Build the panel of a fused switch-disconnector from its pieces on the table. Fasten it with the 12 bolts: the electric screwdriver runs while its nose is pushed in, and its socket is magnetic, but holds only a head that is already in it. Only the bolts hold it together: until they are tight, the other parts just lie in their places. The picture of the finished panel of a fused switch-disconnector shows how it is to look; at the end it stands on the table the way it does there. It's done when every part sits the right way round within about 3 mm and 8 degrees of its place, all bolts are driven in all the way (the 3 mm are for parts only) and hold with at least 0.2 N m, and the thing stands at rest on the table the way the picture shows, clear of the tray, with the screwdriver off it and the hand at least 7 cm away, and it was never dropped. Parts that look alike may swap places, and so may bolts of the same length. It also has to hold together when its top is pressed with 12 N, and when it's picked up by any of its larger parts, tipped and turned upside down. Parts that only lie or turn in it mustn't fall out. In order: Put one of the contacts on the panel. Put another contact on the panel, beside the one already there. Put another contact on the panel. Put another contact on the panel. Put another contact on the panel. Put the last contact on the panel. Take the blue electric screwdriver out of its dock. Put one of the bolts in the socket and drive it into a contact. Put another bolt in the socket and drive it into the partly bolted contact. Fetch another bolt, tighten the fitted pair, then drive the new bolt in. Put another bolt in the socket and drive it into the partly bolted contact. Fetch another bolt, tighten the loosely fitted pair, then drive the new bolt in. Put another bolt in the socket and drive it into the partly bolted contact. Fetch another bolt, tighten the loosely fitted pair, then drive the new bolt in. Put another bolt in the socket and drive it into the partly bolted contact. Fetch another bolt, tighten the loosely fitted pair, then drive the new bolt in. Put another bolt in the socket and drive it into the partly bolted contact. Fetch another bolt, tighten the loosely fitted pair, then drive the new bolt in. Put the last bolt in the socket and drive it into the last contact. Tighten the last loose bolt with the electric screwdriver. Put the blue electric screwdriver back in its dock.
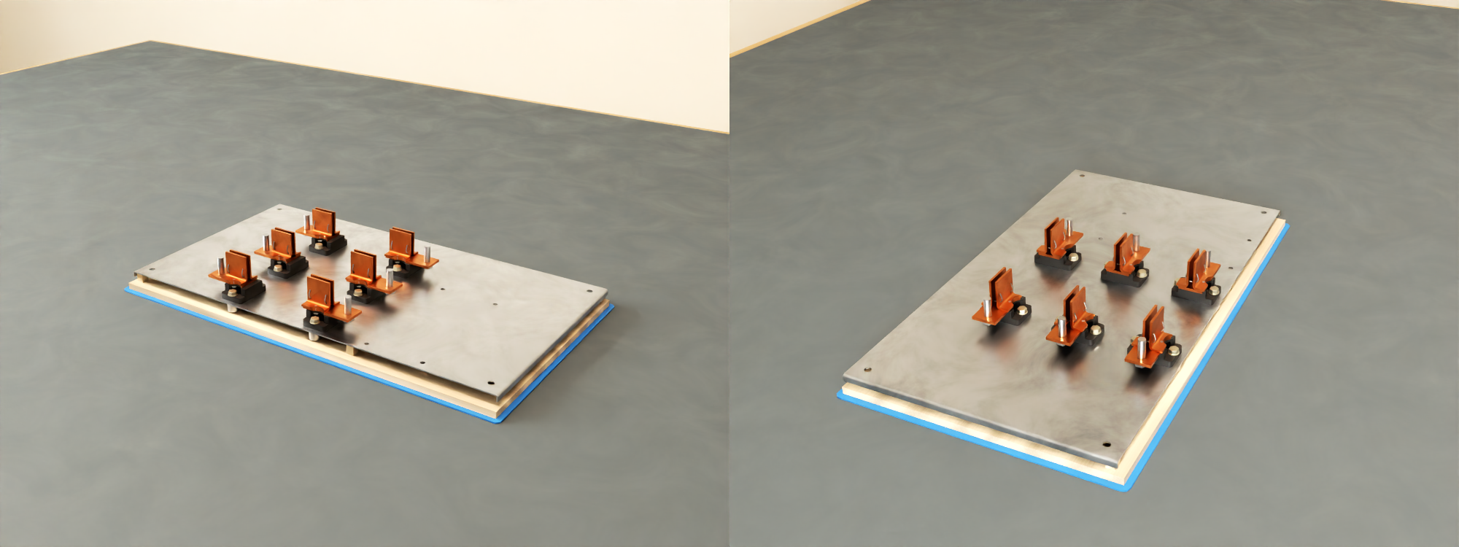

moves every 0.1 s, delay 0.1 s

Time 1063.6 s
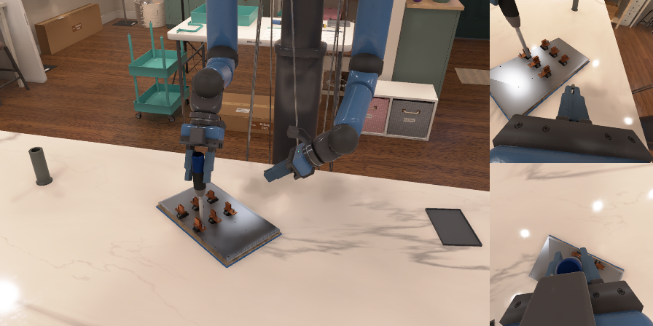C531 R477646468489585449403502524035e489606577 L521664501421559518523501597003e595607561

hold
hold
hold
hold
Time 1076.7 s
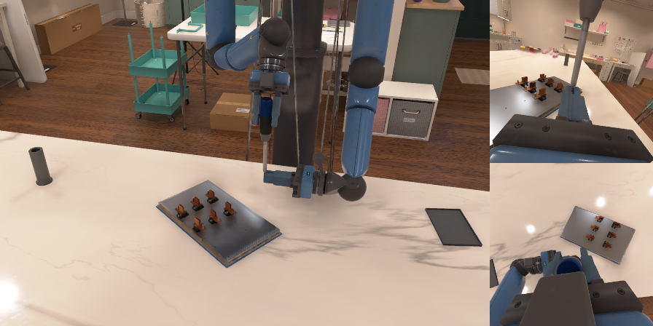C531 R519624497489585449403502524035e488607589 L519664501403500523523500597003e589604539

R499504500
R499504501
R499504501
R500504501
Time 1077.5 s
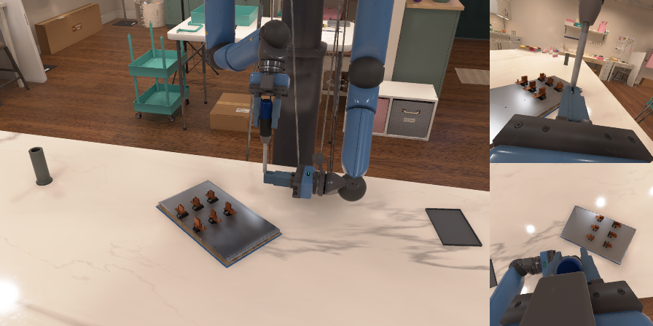C531 R519625497489585449403502524035e487607590 L519665501403501523523499597003e589604539

R500502500 L500498500500500501509
R500500500
R500499500
R500498500 L500498500
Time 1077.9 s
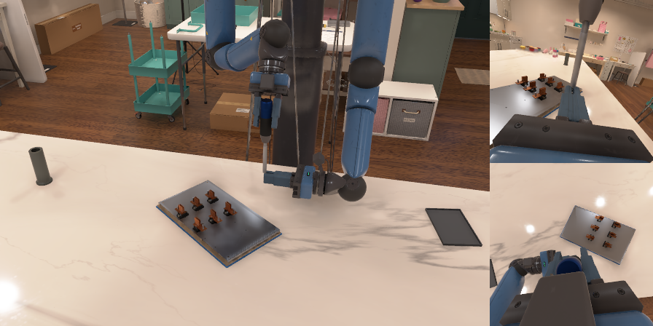C531 R519625497489585449403502524035e488607589 L519665501403501523523500597003e589604539

R500498500
L500499501500500500500
hold
hold
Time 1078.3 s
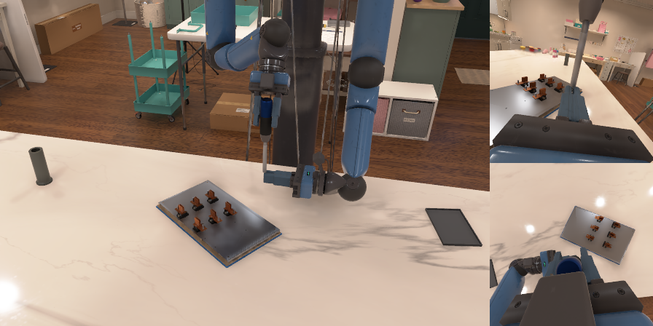C531 R519624497489586449403502524035e488607589 L519664501403500523523500597003e589604539

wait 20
L500500500500500500514
L500500500500500500511
hold
hold
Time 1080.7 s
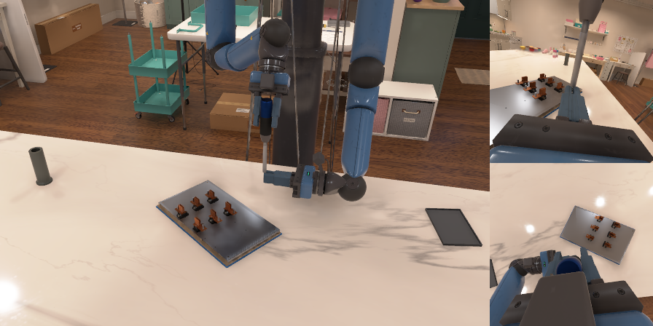C531 R519624497489586450403501524035e488607589 L519664501403500523523499597003e589604539

hold
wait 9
R500497500
R500490500
R496486498
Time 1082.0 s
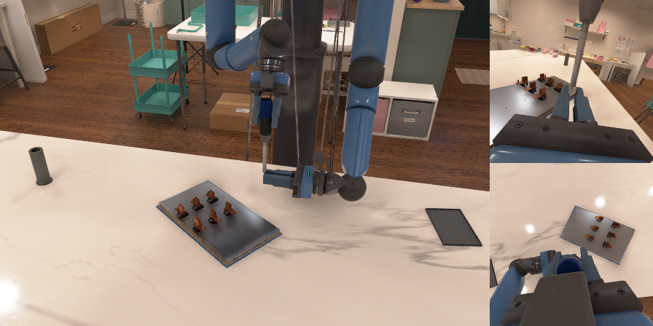C531 R519624497489586449403501524035e488607589 L519664501403500523523500597014e589604539

R484492488
R471501479 L502499500
R464507473 L509499498
R461508470 L518499496
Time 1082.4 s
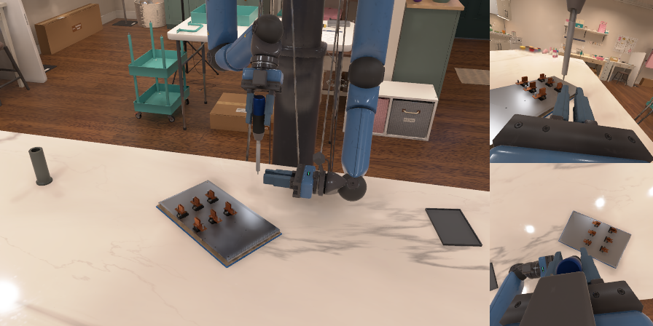C531 R512621492489586450403502524035e489607587 L520664501403500523523500597014e589604539

R460509469 L527496493
R459509470 L532491492
R459508471 L532488491
R459507471 L529487492
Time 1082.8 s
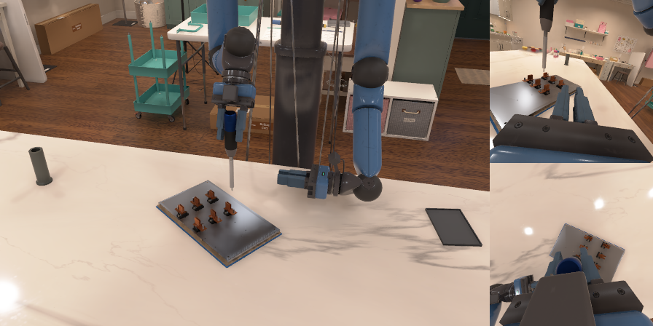C531 R494626478489586450403502524035e491607581 L530662498403501523523500597014e593605541

R461507473 L522489494
R465508477 L514493497
R475509484 L507496499
R486510490
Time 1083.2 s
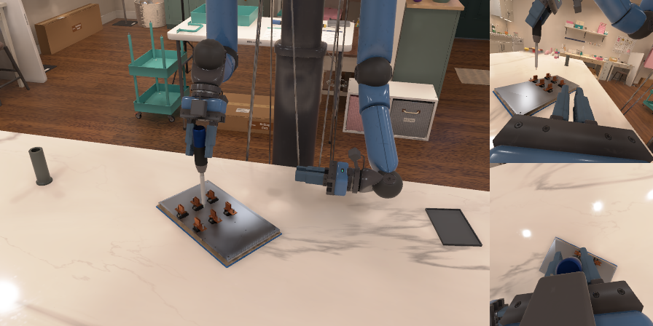C531 R477630467489586450403502524035e489606572 L540658496403501523523500597014e595605542

R493511496
R497512499
R499513501
R500511501
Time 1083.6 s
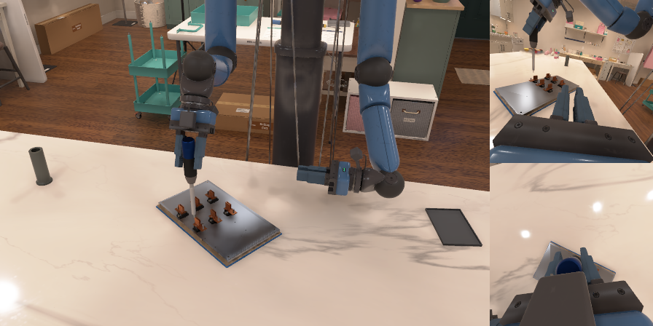C531 R473635464489586449403502524035e488606570 L541658495403500523523500597014e595605542

R501506501
hold
hold
hold
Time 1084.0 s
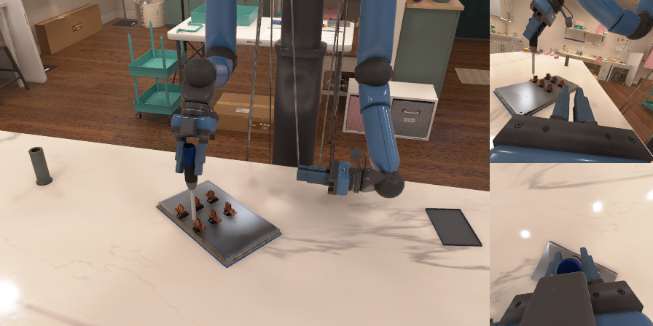C531 R473638464489585449403502524035e488606571 L541658495403500523523500597014e595605542

hold
hold
hold
hold
R500499500
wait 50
R500502500
R499506500
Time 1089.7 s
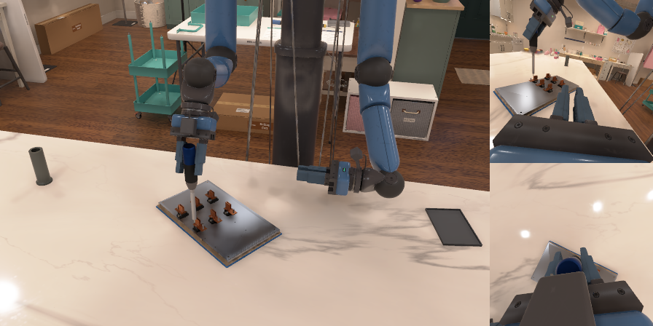C531 R473639464489585449403502524035e488606571 L541658495403500523523500597014e595605542

R499507500
R500506500
R501505501
R501505501
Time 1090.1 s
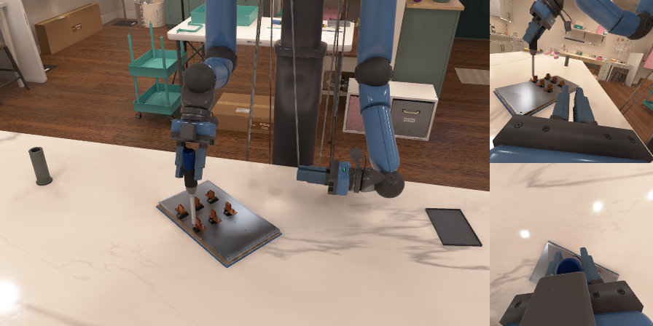C531 R473642463489585449403502524035e488606572 L541658495403500523523500597014e595605542

R500503500
R500502500
R500501500
R500501501
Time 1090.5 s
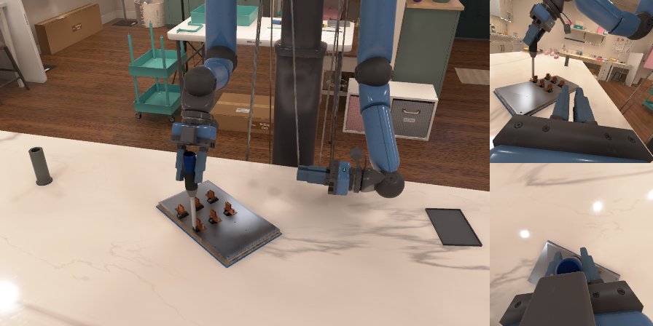C531 R473644463489586449403502524035e488606572 L541658495403500523523500597014e595605542

hold
R500500501
hold
R501499501
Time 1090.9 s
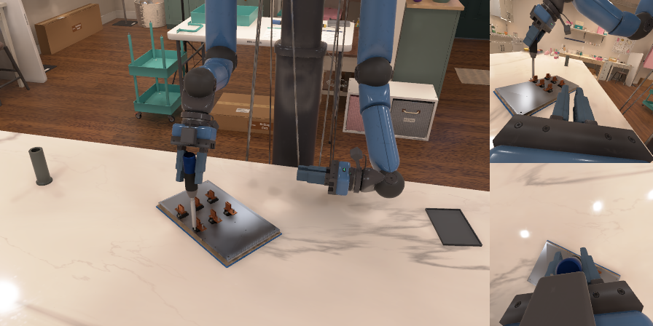C531 R473644464489586449403502524035e488606572 L541658495403500523523500597014e595605542

hold
R500499500
R499499500
R498499500
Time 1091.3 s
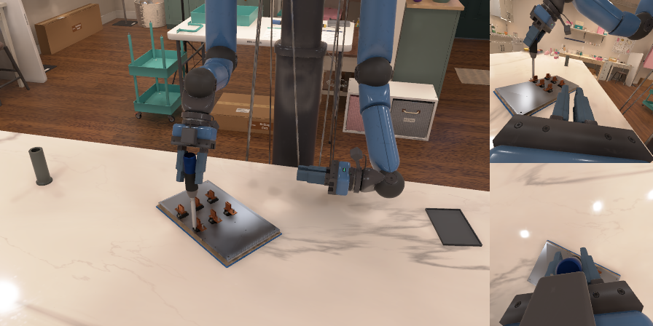C531 R473644464489585449403502524035e488606572 L541658495403500523523500597014e595605542

R499499500
R501499500
R503499500
R503499500
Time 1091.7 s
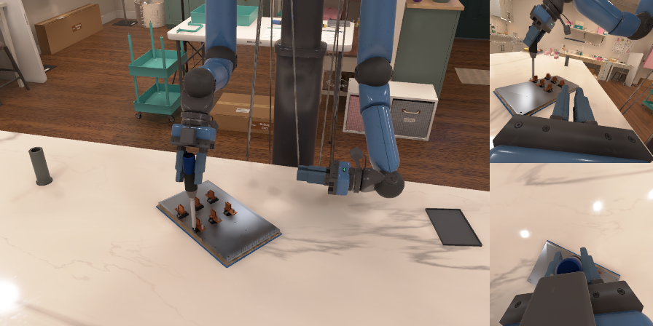C531 R473644463489586449403502524035e488606572 L541658495403500523523500597014e595605542

hold
R499499501
R498499502
R498499503
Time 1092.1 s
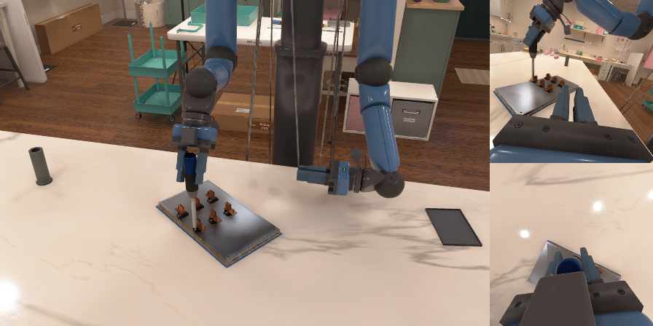C531 R473645464489585449403502524035e488606572 L541658495403500523523500597014e595605542

R499499501
R500500500
R501500499
R501501500
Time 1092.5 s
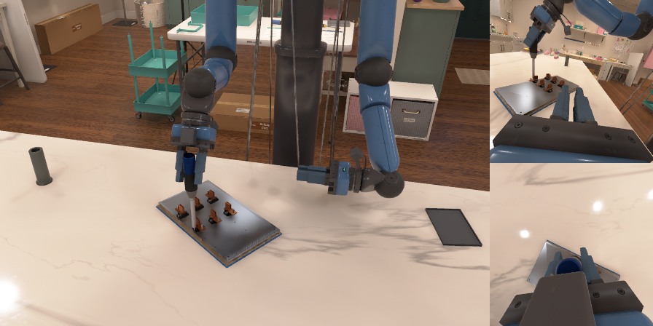C531 R473645464489585449403502524035e488606572 L541658495403500523523500597014e595605542

hold
hold
hold
hold
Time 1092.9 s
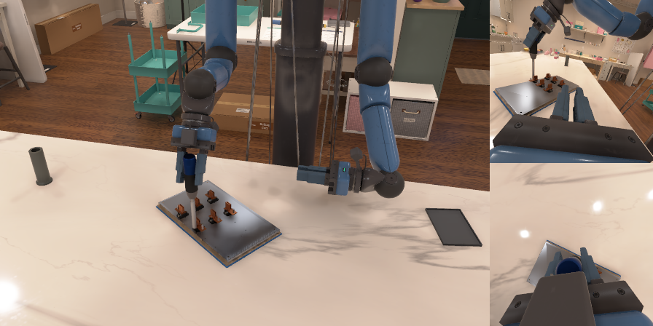C531 R473645464489585449403502524035e488606572 L541658495403500523523500597014e595605542

hold
R500499500
hold
hold
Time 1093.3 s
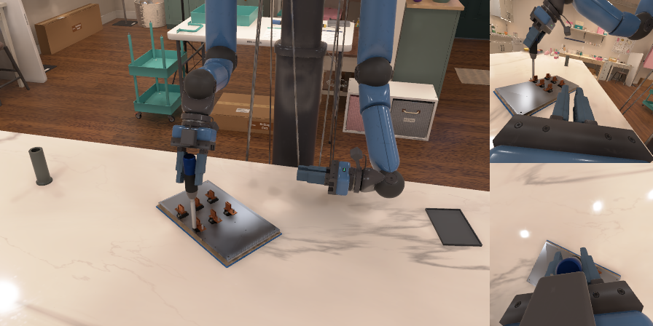C531 R473645464489585449403502524035e488606572 L541658495403500523523500597014e595605542

hold
hold
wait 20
R500500500
hold
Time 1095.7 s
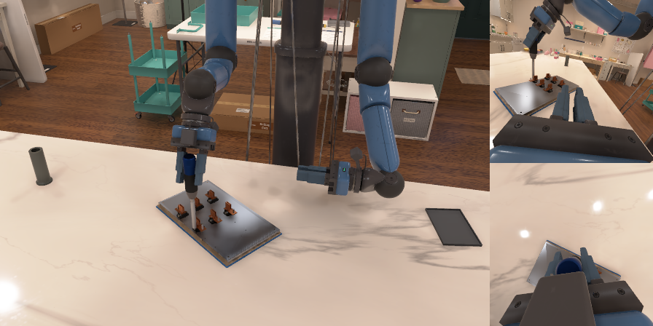C531 R473645464489585449403502524035e488606572 L541658495403500523523500597014e595605542

R500500501
hold
hold
hold
R501500499
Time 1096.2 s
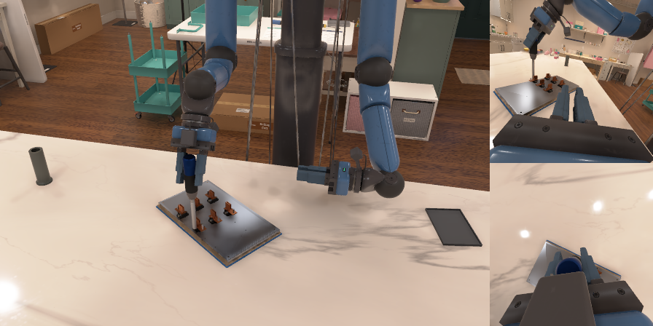C531 R473646464489585449403502524035e488606572 L541658495403500523523500597014e595605542

hold
hold
hold
R501500501
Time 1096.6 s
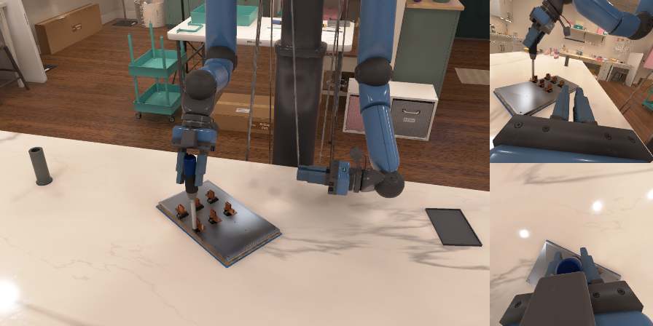C531 R473646463489586450403501524035e488606572 L541658496403500523523500597014e595605542

R501500502
R501500502
hold
R499500500
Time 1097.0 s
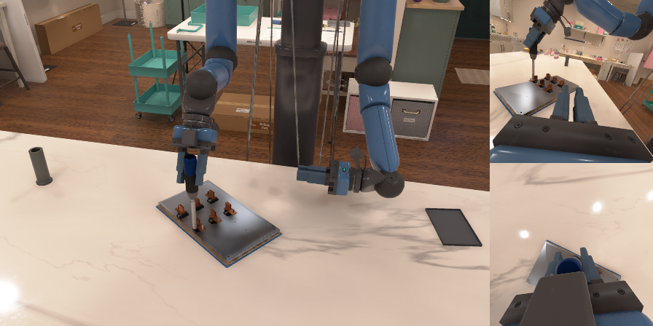C531 R473646464488585449403501524035e488606573 L541658495403500523523500597014e595605542

R498500499
hold
R500500500
R501500500
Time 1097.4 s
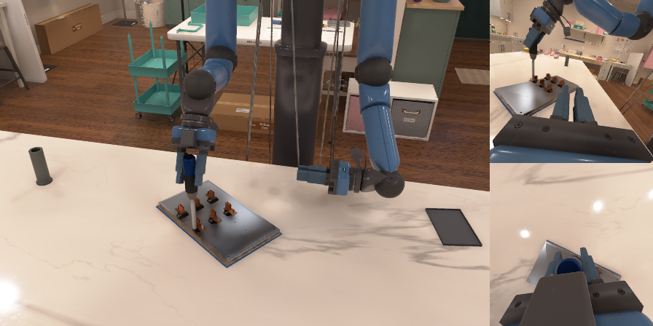C531 R473646464489586449403502524035e488606572 L541658496403500523523500597014e595605542

R501501500
hold
hold
R501500500
hold
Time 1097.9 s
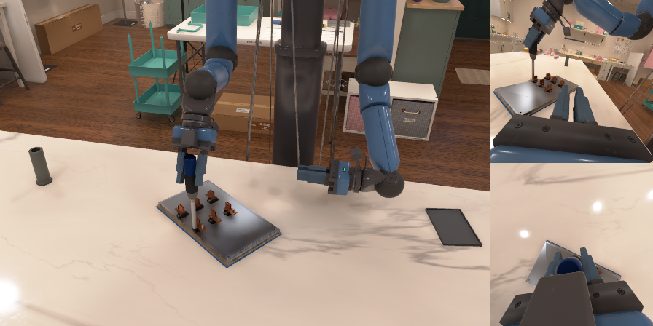C531 R473646464489585449403501524035e488606572 L541658496403500523523500597014e595605542

hold
R500500500
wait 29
R500501500
R500503500
R500504500
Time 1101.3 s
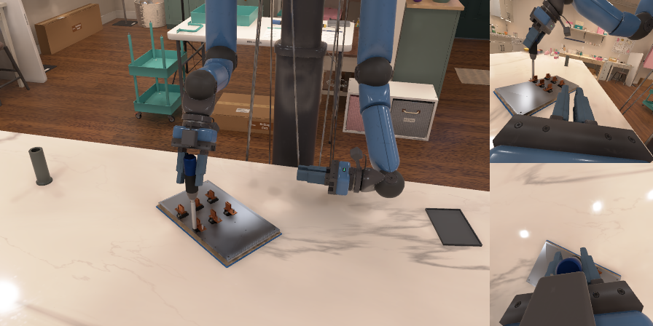C531 R473646464488585449403501524035e488606572 L541658496403500523523500597014e595605542

R500505501
R500507501
R500508501
R500507501
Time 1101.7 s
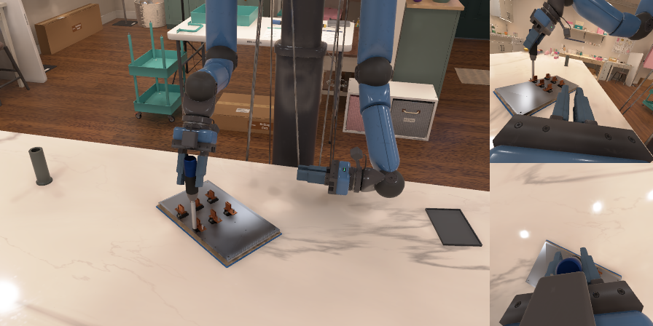C531 R473647464488585449403501524035e488606573 L541657496403500523523500597014e595605542

hold
R500508500
hold
hold
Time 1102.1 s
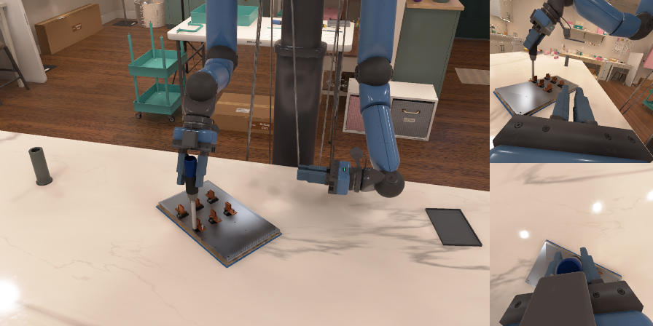C531 R473647464488585449403501524035e488606573 L541657496403500523523500597014e595605542

hold
hold
hold
hold
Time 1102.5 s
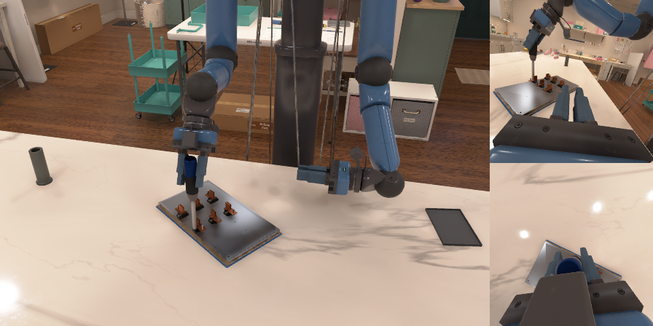C531 R473647464488585449403501524035e488606573 L541657496403500523523500597014e595605542

hold
hold
hold
hold
